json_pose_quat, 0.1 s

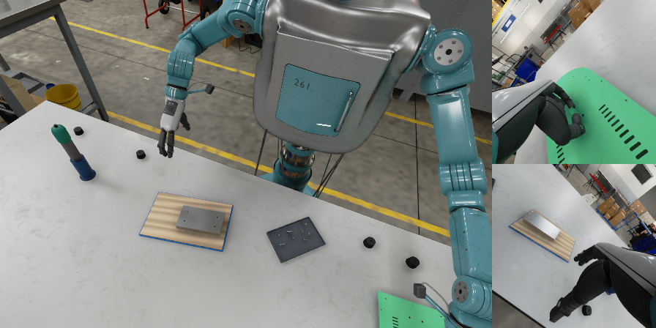R 313 -352 891, -8 0 -100, 100 0 -8, 96, tips 15 -12 123, 21 106 124, 4 106 125. L 603 421 776, 4 1 -100, -100 -6 -4, 5, tips 18 -34 106, 18 -63 108, 6 -45 63. Base. Camera 786 24 1490, -61 -19 -77, -37 93 7
{"right": {"position": [0.313, -0.352, 0.891], "rotation": [0.028, -0.706, -0.707, 0.029], "gripper": 0.096, "thumb": [0.015, -0.012, 0.123], "index": [0.021, 0.106, 0.124], "middle": [0.004, 0.106, 0.125]}, "left": {"position": [0.603, 0.421, 0.776], "rotation": [0.018, -0.726, 0.687, -0.010], "gripper": 0.005, "thumb": [0.018, -0.034, 0.106], "index": [0.018, -0.063, 0.108], "middle": [0.006, -0.045, 0.063]}, "base": [0.000, 0.000, 0.000]}

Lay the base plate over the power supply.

{"right": {"position": [0.312, -0.353, 0.891]}, "left": {"position": [0.604, 0.421, 0.797], "rotation": [0.015, -0.723, 0.690, -0.007], "gripper": 0.000, "thumb": [0.019, -0.044, 0.100], "index": [0.019, -0.053, 0.102]}}
